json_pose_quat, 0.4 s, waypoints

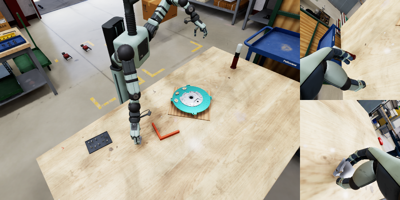R 380 -564 39, 0 0 -100, 40 -92 0, 40, tips 13 12 104, 20 65 105, 6 65 105, -8 34 52. L 456 301 282, 0 1 -100, -100 -1 0, 55, tips 13 -5 105, 20 -73 105, 6 -73 105, -9 -34 55. Base. Camera 776 -1027 983, -36 59 -72, 88 46 -7
{"right": {"position": [0.380, -0.564, 0.039], "rotation": [0.001, 0.979, 0.206, -0.003], "gripper": 0.040, "thumb": [0.013, 0.012, 0.104], "index": [0.020, 0.065, 0.105], "middle": [0.006, 0.065, 0.105], "ring": [-0.008, 0.034, 0.052]}, "left": {"position": [0.456, 0.301, 0.282], "rotation": [0.001, -0.709, 0.705, 0.003], "gripper": 0.055, "thumb": [0.013, -0.005, 0.105], "index": [0.020, -0.073, 0.105], "middle": [0.006, -0.073, 0.105], "ring": [-0.009, -0.034, 0.055]}, "base": [0.000, 0.000, 0.000]}

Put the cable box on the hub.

{"right": {"position": [0.419, -0.535, 0.079], "rotation": [0.000, 0.951, 0.308, -0.001], "gripper": 0.026, "thumb": [0.014, 0.029, 0.102], "index": [0.019, 0.054, 0.103], "middle": [0.005, 0.057, 0.103], "ring": [-0.008, 0.034, 0.049]}, "left": {"gripper": 0.056, "thumb": [0.013, -0.006, 0.105], "index": [0.020, -0.074, 0.105], "middle": [0.005, -0.074, 0.105]}}
